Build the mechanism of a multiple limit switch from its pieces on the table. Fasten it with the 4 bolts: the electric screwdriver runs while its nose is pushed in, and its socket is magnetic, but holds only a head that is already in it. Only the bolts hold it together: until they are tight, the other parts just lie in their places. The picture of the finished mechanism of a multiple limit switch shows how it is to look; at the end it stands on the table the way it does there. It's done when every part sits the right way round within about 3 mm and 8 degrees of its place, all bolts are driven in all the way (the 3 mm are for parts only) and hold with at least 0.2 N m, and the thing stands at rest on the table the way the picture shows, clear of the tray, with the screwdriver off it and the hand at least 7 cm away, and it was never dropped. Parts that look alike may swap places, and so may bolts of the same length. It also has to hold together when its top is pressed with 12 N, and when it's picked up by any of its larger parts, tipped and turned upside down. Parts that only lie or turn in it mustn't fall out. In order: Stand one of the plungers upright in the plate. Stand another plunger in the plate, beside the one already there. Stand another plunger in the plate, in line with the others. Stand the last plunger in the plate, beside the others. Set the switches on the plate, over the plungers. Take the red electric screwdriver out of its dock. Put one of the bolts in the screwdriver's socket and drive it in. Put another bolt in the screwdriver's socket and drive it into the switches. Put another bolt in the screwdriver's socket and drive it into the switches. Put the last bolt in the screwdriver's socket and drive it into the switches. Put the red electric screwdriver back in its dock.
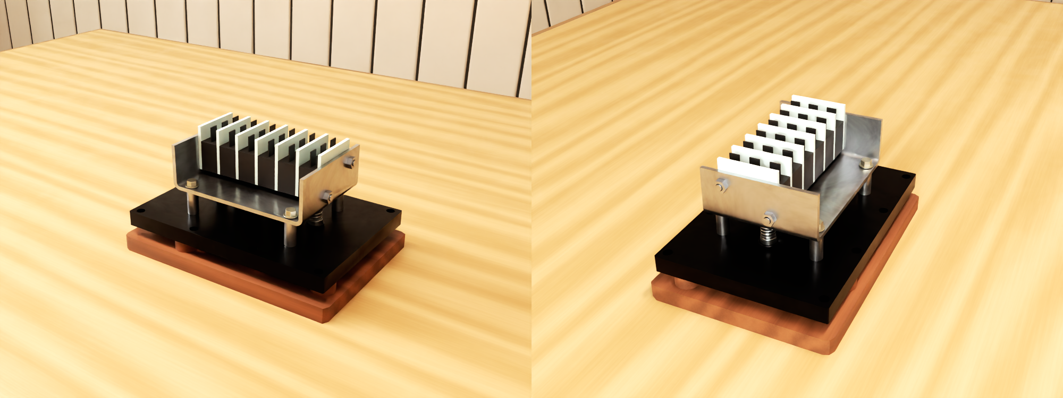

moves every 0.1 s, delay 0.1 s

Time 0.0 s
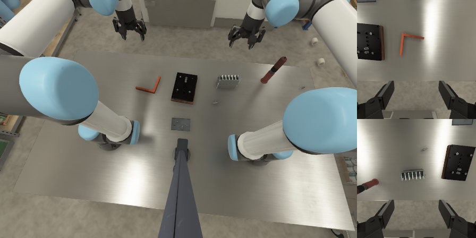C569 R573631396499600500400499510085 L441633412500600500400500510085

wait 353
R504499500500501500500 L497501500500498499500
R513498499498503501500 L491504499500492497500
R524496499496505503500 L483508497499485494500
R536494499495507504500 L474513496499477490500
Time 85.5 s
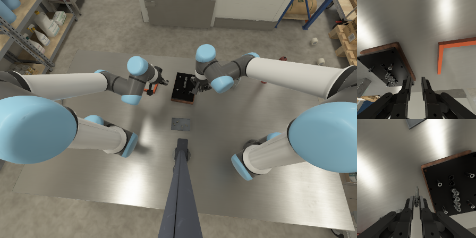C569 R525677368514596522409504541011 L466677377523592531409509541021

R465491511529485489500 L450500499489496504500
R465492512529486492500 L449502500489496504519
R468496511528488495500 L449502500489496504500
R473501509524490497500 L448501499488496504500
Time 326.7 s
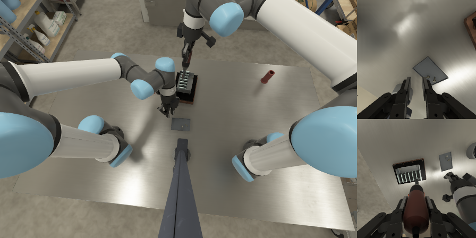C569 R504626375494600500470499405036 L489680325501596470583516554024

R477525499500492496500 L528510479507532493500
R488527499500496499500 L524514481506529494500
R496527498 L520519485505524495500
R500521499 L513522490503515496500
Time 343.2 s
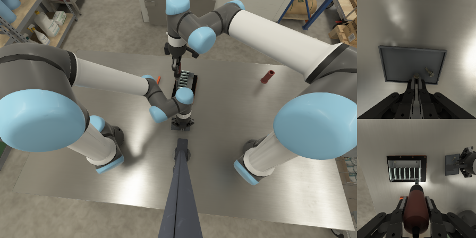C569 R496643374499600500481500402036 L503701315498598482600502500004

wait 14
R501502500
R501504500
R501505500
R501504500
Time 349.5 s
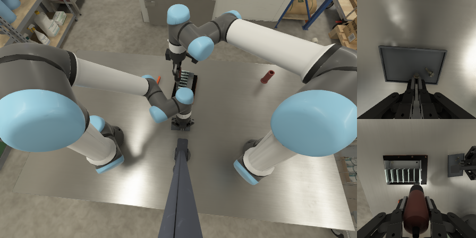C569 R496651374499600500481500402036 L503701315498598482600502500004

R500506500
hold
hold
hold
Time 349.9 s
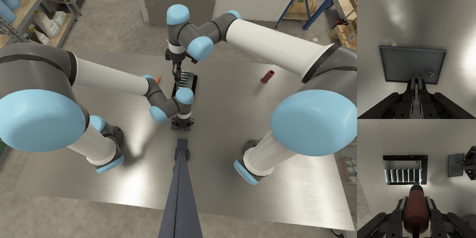C569 R496651374499600500481500402036 L503701315498598482600502500004

hold
hold
hold
hold
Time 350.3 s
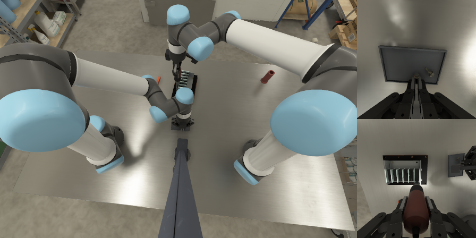C569 R496652374499600500481500402036 L503701315498598482600502500004

hold
R500505500
hold
R501506500
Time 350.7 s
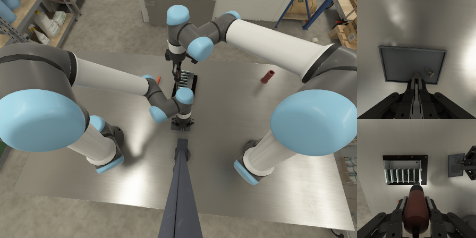C569 R496652374499600500481500402036 L503701315498598482600502500004

hold
R500505500
hold
hold
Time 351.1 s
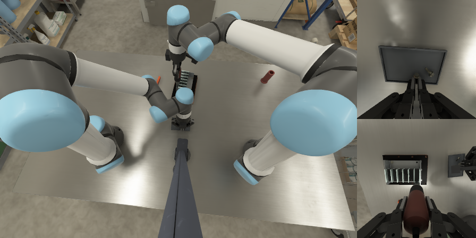C569 R496652374499600500481500402037 L503701315498598482600502500004

hold
hold
hold
hold
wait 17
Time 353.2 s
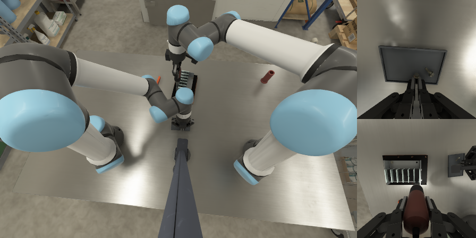C569 R496652374499600500481500402037 L503701315498598482600502500004

hold
hold
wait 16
R501503500 L500496500
R501500500 L500487500
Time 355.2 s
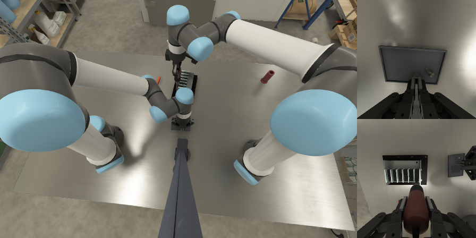C569 R496652374499600500481500402037 L503701315498598482600502500004

R501497500 L499477502501500500500
R501496500 L498470506504499500500
R500492500 L496468514508498501500
R501482501 L491473524514498502500
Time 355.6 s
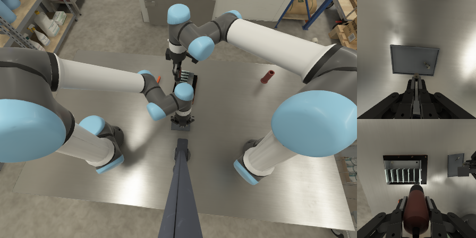C569 R497650374498600500481500402037 L502689318499599489600501501004

R500470502 L485479534519497503500
R499461502500499500500 L482486540523496504500
R493460505499494499500 L481490544526495504500
R481465513497485500500 L480492546528495504500
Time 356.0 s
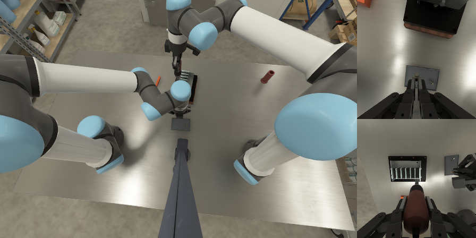C569 R495635376499600500484500401037 L495682334494598520600504508004

R472473518495479500500 L478492546529495504500
R468477519495476500500 L478491545529495504500
R467478519496476501500 L479490545528496503500
R467478522495476501500 L478490548529496503500
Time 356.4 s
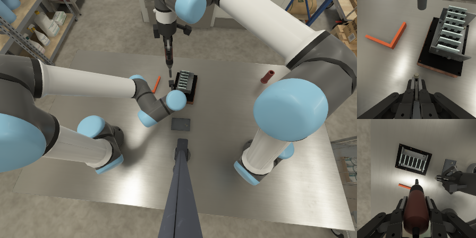C569 R483624383500600494518494402037 L486678354488582556599504516004

R472483521496478501500 L478490548528495504500
R480493515497484500500 L481490544527495504500
R487500509498490500500 L483492539523496503500
R494506503499495500500 L486495532516497502500
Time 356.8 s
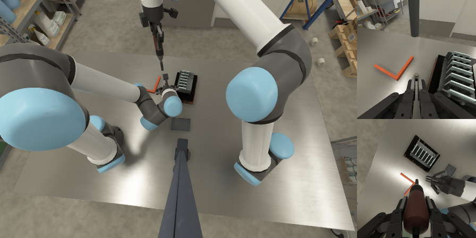C569 R474620390502599489542489410037 L478674372481557580597501523004

R498507500 L490498527510498501500
L494499520506499501500
L497499512
L499500505
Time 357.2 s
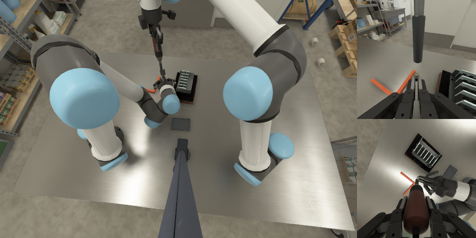C569 R473622390502599489543489410037 L475673381479550584597500525004

hold
hold
hold
L500500500
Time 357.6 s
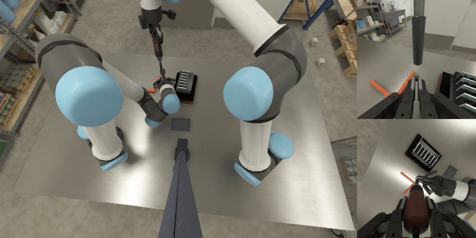C569 R473622390502599489543489410037 L475673381479549585597500525004

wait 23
R500504500
R499511500
R499515500
R499514499500500501500
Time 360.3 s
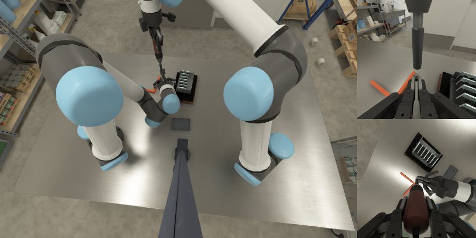C569 R473627390502599489543489410037 L475673381479549585597500525004

R500511499
R501507499 L500499500
R500503500500503500500
R500501500500509499500
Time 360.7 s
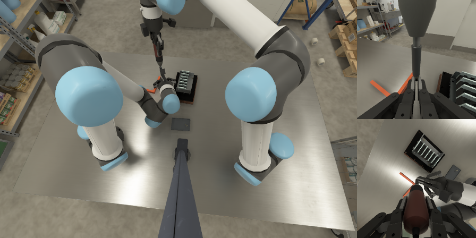C569 R473630390501599489542490410037 L475673381479549584597500525004

R500501500500515498500
R500500499500519498500
R501501499500522498500
R501501500500523498500
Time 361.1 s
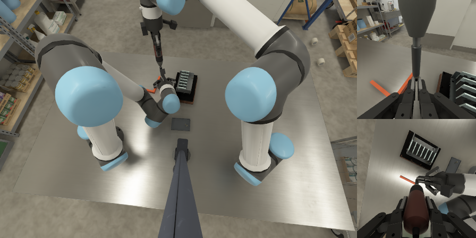C569 R473631390501599489515489402037 L475673381479549584597500525004

R500501500500524497500
R500501500500523497500
R500501499500524498500
R501501500500523498500
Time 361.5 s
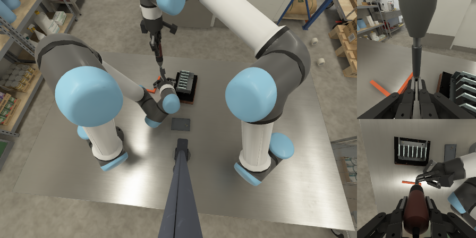C569 R473631390501599489479490403037 L475673381479549584597500525004

R500501500500524498500
R501501500500523498500
R500501499500522498500
R500501500500522498500
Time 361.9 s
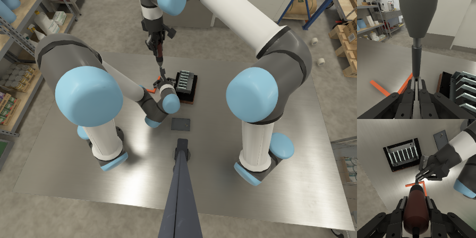C569 R473631390501599489446491416037 L475673382479549584597500525004

R500502500500521498500
R501501500500519498500
R500501499500513498500
R500501499500505499500
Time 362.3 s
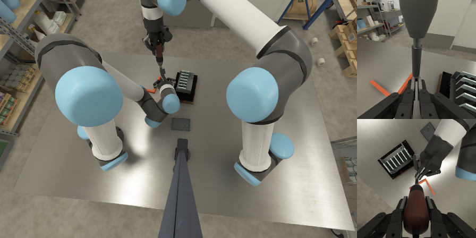C569 R473631390501599490426494433037 L475673382479549584597500525004

hold
hold
hold
R500501500
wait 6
R500500500500498500500
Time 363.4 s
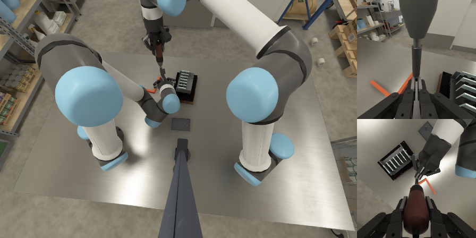C569 R473631390501599490425494434037 L475673382479549584597500525004

R499497500499496501500
R498495501499490501500
R498494501500482502500
R499493501500476503500
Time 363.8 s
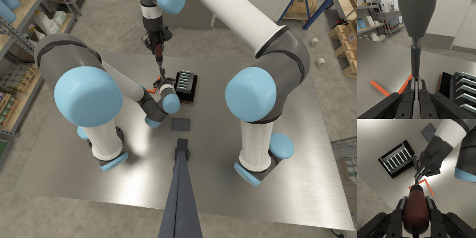C569 R473630390501599489436492423037 L475672382479549585597500525004

R499492501500473503500
R500493501499472503500
R500493501499472503500
R500493501499472503500 L500501500
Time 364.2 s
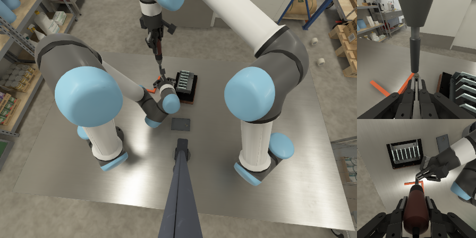C569 R473627390501599489473489404037 L475672382478549585597500525004

R500494500500472503500
R500495500500472503500
R500494500500473502500
R500494500499475502500
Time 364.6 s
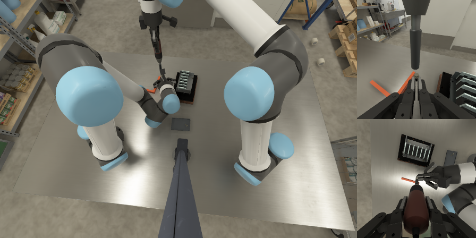C569 R473625390501599489515489402037 L475673382479549585597500525004

R500495500499478502500
R500497501499483502500
R500497501500488501500
R500498501500493501500
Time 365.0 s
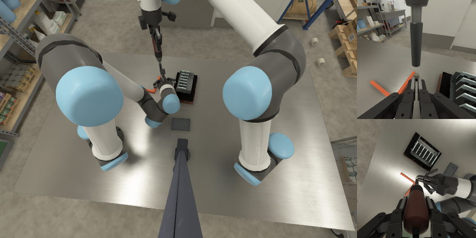C569 R473624391501599489541489409037 L475673382478549585597500525004

hold
hold
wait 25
R500500500
R501505499
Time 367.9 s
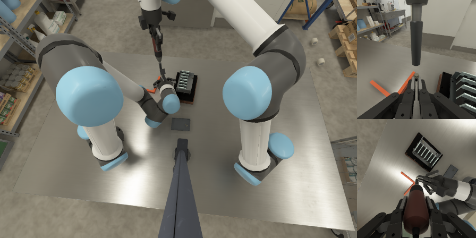C569 R473624391501599488543489410037 L475673382479549585597500525004

R501511498
R501513499
R501512499
R501508499
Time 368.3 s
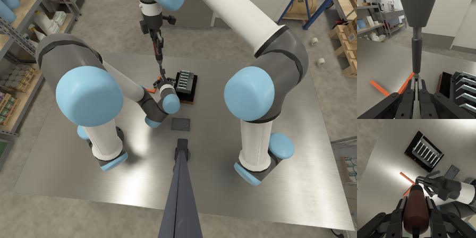C569 R473630390501599488543489410037 L475673382479549585597500525004

R500504499
R500501499500505499500
R500500500500512499500
R500500500500517498500 L500499500
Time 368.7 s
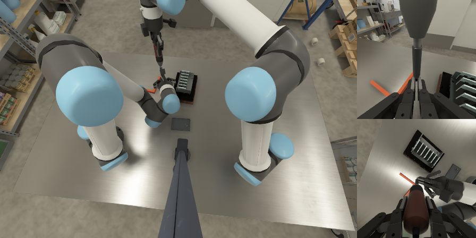C569 R473631390501599489535489407037 L475673381479549584597500525004

R500500500500520498500
R500500500501523498500
R501500500501524498500
R500500500500523497500
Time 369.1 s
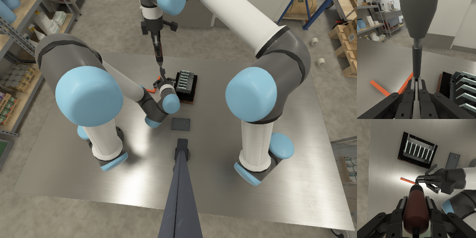C569 R473631390501599489503489401037 L475673382479549584597500525004

R500501500500524497500
R500501500500523498500
R501500500500523498500
R500501500500524498500
